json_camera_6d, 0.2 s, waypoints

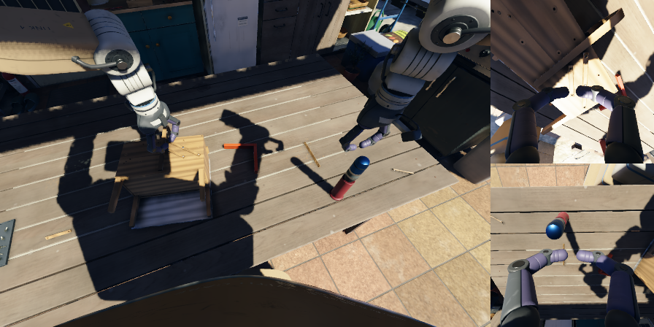R 280 -38 518, 0 57 82, -96 24 -17, 12, tips 0 -15 130, 0 14 130. L -225 -57 610, 3 52 86, 46 -77 45, 9, tips 0 13 130, 0 -12 130. Base. Head 0 55. Camera 655, 0 -57 -82
{"right": {"position": [0.280, -0.038, 0.518], "rotation": [0.292, 0.785, -0.546, -0.956, 0.237, -0.171], "gripper": 0.012, "thumb": [0.000, -0.015, 0.130], "index": [0.000, 0.014, 0.130]}, "left": {"position": [-0.225, -0.057, 0.610], "rotation": [-0.889, -0.377, 0.261, 0.458, -0.768, 0.448], "gripper": 0.009, "thumb": [0.000, 0.013, 0.130], "index": [0.000, -0.012, 0.130]}, "base": [0.000, 0.000, 0.000], "head": [0.000, 0.959]}

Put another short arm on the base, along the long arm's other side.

{"right": {"position": [0.283, -0.038, 0.518], "rotation": [0.313, 0.780, -0.542, -0.950, 0.254, -0.183], "gripper": 0.015, "thumb": [0.000, -0.017, 0.130], "index": [0.000, 0.016, 0.130]}, "left": {"position": [-0.225, -0.058, 0.608], "rotation": [-0.889, -0.377, 0.261, 0.458, -0.768, 0.448], "gripper": 0.009, "thumb": [0.000, 0.013, 0.130], "index": [0.000, -0.012, 0.130]}, "base": [0.000, 0.000, 0.000], "head": [0.000, 0.958]}
